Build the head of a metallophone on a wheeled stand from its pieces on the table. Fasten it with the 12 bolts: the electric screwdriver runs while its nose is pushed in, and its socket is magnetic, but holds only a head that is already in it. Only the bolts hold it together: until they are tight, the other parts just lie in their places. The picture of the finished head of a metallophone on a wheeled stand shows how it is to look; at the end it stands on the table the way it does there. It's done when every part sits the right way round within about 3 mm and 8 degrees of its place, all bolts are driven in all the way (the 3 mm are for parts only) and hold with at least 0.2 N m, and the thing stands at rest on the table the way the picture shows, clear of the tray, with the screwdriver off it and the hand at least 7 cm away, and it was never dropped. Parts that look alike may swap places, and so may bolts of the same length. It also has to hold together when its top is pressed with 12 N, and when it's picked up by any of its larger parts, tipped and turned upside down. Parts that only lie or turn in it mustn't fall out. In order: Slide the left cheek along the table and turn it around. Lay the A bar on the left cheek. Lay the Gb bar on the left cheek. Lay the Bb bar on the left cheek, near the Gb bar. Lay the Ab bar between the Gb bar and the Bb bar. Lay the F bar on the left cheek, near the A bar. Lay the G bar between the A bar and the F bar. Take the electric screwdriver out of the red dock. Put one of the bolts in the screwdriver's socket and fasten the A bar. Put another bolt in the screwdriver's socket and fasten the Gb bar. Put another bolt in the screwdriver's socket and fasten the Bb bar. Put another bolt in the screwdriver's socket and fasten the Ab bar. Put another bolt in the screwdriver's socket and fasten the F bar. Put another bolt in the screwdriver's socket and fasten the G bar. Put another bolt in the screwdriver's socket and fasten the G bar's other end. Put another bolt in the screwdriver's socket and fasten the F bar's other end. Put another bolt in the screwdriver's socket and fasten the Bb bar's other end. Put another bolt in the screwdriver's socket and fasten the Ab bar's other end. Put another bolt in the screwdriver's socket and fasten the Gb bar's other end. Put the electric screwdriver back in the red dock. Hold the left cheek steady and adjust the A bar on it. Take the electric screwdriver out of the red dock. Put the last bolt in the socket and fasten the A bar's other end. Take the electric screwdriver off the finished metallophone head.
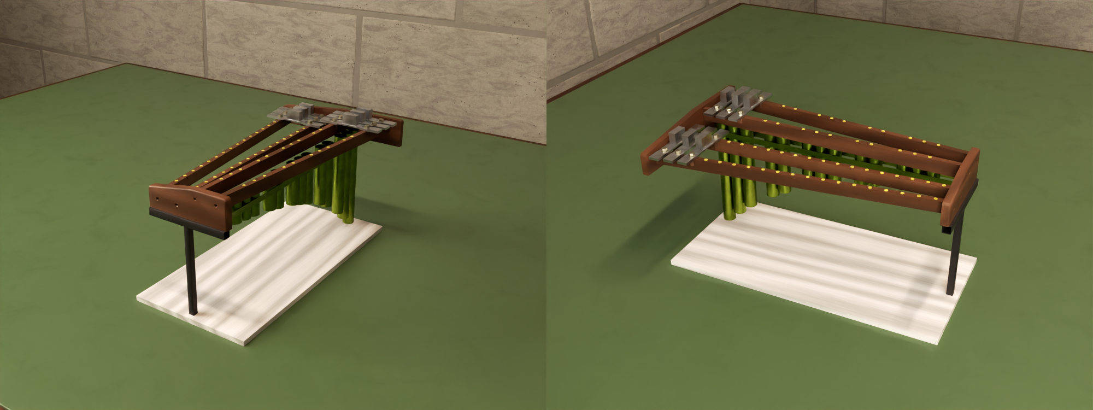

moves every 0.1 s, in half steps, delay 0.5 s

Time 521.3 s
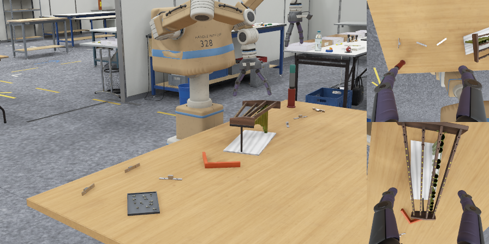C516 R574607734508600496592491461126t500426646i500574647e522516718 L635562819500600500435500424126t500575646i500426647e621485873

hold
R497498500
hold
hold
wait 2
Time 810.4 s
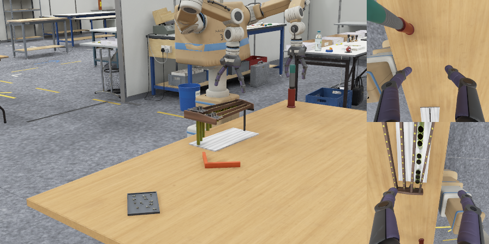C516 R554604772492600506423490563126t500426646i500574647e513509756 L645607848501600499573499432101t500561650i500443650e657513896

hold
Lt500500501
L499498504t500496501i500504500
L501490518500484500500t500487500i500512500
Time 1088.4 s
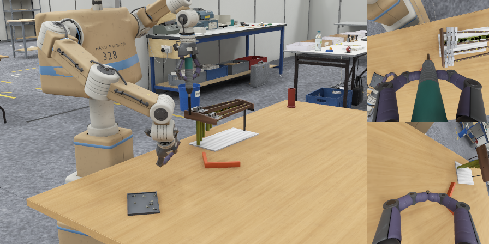C516 R490640645508561579566438542000t500493629i500506630e440565602 L508583701500600500576500565023t500522630i500481630e509496754

R510490549524522508500
R510490549523522510500
R510488549523522510500
R510488549523522510500
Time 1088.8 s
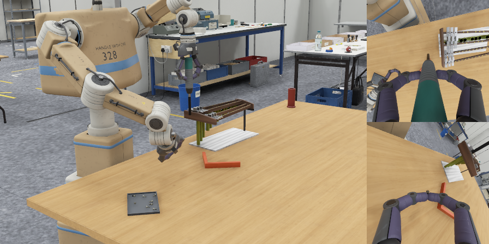C516 R494638654517548586575437520000t500493629i500506630e436572603 L508583701500600500576500565023t500522630i500481630e509496754

R510490549524522511500
R510490546524524511500
R509490547523524510500
R510488549523522510500
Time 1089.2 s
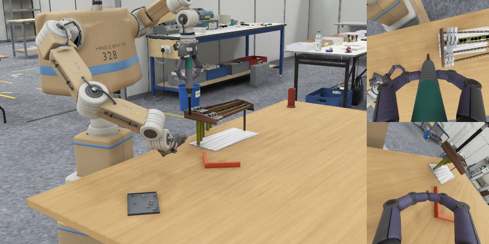C516 R496636663526537589581441501000t500493629i500506630e430580606 L508583701500600500576500565023t500522630i500481630e509496754

R512488550523522513500
R512488550525524514500
R512490547523524513500
R512488550524524511500
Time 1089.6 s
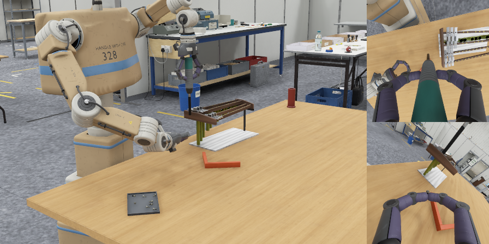C516 R499634674540524589584451476000t500493629i500506630e423589611 L508583701500600500576500565023t500522630i500481630e509496754

R513488548524524511500
R513488548524524511500e472528549
R512488547523522513500
R510488549523522513500
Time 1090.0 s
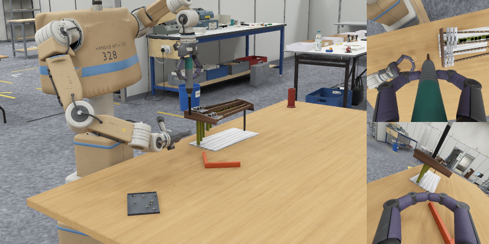C516 R502632683550515585583463457000t500493629i500506630e416597620 L508583702500600500576500565023t500522630i500481630e509496754

R512488550523524513500
R512490547521524512500
R508492542520522510500
R504494524514512505500
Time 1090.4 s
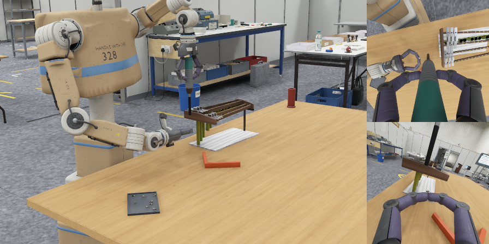C516 R506630692563506578577480439000t500493629i500506630e410603630 L508583702500600500576500565023t500522630i500481630e509496754

hold
hold
hold
hold
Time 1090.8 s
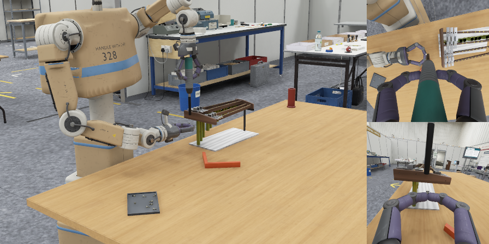C516 R509628701574500567567497426000t500493629i500506630e405606644 L508583702500600500576500565023t500522630i500481630e509496754

hold
hold
hold
hold
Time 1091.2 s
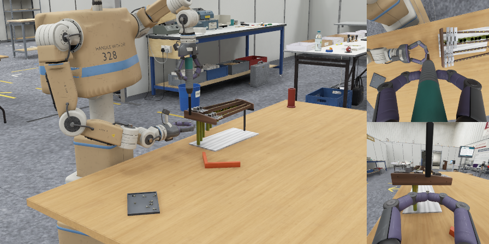C516 R509628702575499566566500425000t500493629i500506630e405606646 L508583702500600500576500565023t500522630i500481630e509496754

hold
hold
hold
hold
hold
hold
hold
hold
hold
hold
hold
hold
hold
Li500521488
hold
hold
hold
hold
hold
Ri500492494
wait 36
Ri500491494
hold
L499504502
L499516502
L499524502
L499526502
L499516502
R497496500 L497504500
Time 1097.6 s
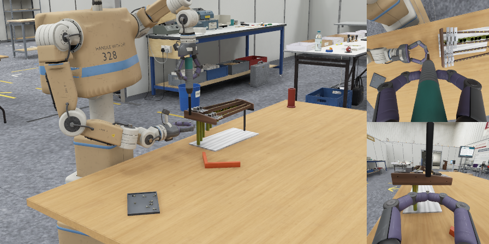C516 R509628702575499566566499425000t500493629i500506630e405606646 L509584702500600500576500565023t500522630i500481630e510496754

hold
L496496502
R499496502
hold
